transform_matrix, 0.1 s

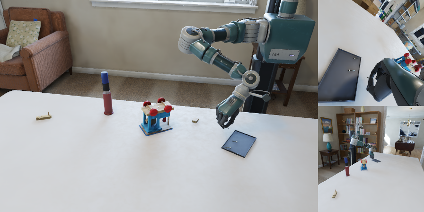R 483 -263 39, -4 -5 -100, 67 -75 1, 0, tips 18 40 106, 19 52 108, 7 44 69, -10 41 61, -22 40 56. Base. Camera 1393 -425 662, -85 -12 -51, -15 99 1
matrix: 0.744 0.667 -0.036 0.483 0.665 -0.745 -0.047 -0.263 -0.058 0.011 -0.998 0.039; gripper: 0.000; thumb: 0.018 0.040 0.106; index: 0.019 0.052 0.108; middle: 0.007 0.044 0.069; ring: -0.010 0.041 0.061; little: -0.022 0.040 0.056
base: 0.000 0.000 0.000

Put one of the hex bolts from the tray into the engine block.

matrix: 0.575 0.809 -0.123 0.464 0.801 -0.587 -0.115 -0.302 -0.166 -0.033 -0.986 0.045; thumb: 0.018 0.042 0.105; index: 0.019 0.051 0.107; middle: 0.007 0.044 0.070; little: -0.021 0.039 0.056
